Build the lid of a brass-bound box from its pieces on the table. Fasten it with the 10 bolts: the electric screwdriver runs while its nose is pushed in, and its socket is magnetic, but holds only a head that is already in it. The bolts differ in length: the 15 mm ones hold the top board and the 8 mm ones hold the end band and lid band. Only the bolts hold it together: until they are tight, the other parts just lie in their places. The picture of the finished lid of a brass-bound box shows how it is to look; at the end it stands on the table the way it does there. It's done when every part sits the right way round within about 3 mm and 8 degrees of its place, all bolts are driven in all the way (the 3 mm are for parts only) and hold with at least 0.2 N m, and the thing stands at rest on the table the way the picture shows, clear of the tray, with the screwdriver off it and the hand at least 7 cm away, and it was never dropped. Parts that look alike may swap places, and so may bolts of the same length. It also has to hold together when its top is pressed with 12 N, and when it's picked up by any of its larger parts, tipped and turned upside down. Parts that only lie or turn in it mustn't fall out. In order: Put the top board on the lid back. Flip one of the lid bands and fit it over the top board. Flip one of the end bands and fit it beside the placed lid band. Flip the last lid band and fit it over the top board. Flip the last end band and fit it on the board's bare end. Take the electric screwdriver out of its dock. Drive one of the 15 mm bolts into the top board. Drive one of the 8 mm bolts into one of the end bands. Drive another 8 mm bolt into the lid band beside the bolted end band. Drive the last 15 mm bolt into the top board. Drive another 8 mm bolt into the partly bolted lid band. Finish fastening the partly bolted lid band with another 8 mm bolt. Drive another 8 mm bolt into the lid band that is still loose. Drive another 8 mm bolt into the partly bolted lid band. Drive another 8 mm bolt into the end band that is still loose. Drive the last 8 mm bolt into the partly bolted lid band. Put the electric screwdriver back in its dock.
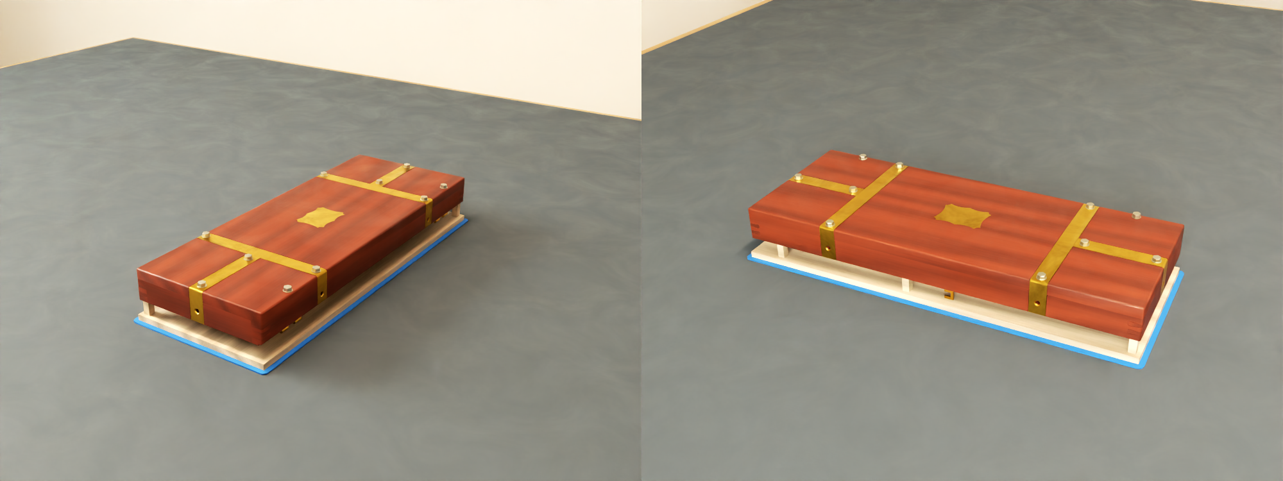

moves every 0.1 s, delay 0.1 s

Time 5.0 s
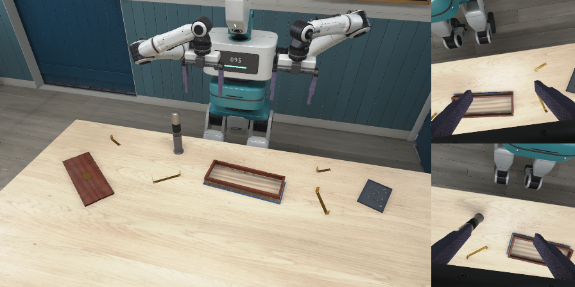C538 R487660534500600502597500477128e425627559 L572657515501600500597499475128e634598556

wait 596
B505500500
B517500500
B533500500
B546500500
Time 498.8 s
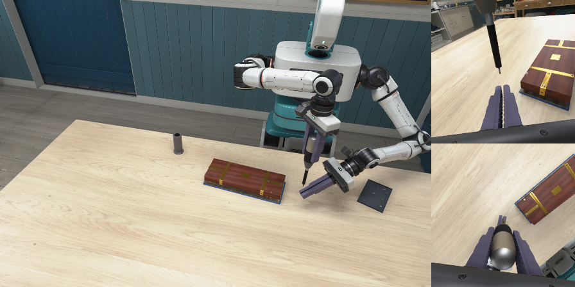C538 R578668444500600499463501593037e526622496 L579714445414544475473502596004e702695497

hold
hold
hold
hold
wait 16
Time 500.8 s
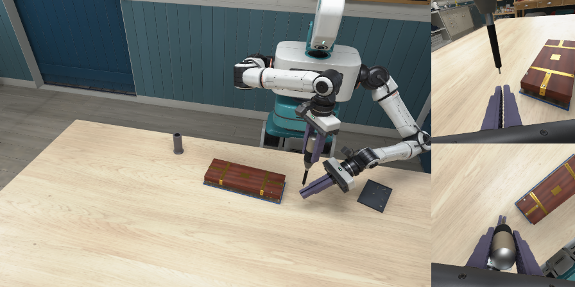C538 R578668444500600499463501593037e526622496 L579714445414544475473501596004e702695497

hold
hold
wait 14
R499498501 L501499501
R498497501 L503499501
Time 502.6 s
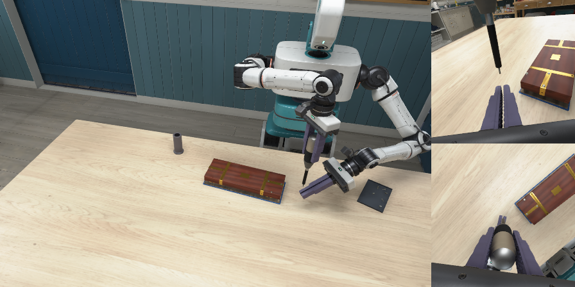C538 R578668444500600499463501593037e526622496 L579714445414544475473502596004e702695497

R493494503500499500500e493493504 L506498502
R486492506e487487508 L509495503501500499500
R477489509500498500500 L514493504502500498500
R467487512500497500500e471490515 L522492505502499495500
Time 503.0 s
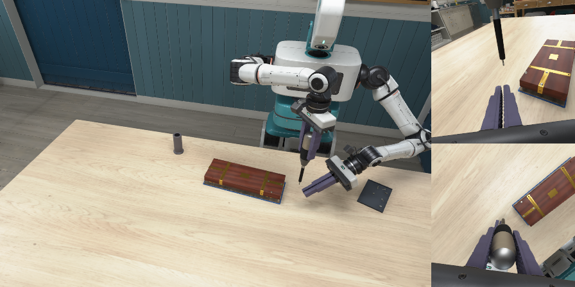C538 R573665446500600499462501592037e523619498 L582713446414545476473501596004e705694498

R459487515500496500500 L528491508503499492504
R455489519501496500500e463489524 L533490510505499489500
R453492519501496500500e463489528 L537491510507498487505
R452496519500495500500 L540493510508498485500
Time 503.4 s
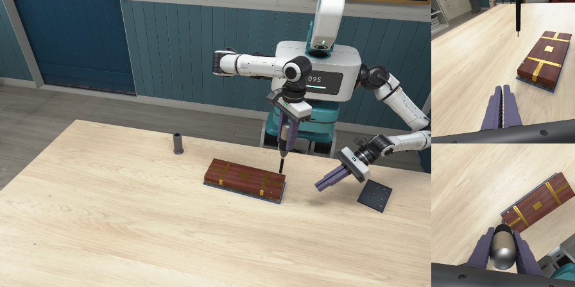C538 R555661453500600499457501590037e508615506 L595709449421558477471499596008e713686498

R452501519500495500500 L543495510508498483500
R451504519501496500500 L545498511508498482500
R452506519501496500500 L545501512508498482504
R453508519501495501500 L545503512508497483500
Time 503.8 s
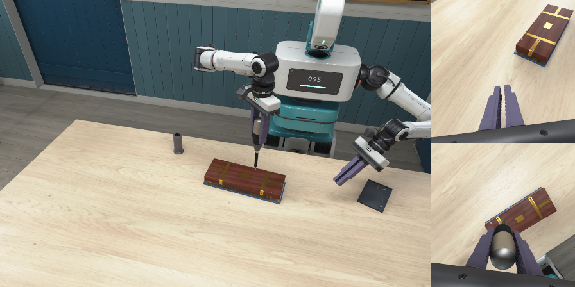C538 R534662461501600498450502587037e492617518 L614707454439577482467496594012e720674498

R454512518500495501500 L545505512508497483500
R454517517500496500500 L546507512508497482500
R456520517501496500500e478515530 L546510512507497482500
R459522516501496500500 L545513511507497482500
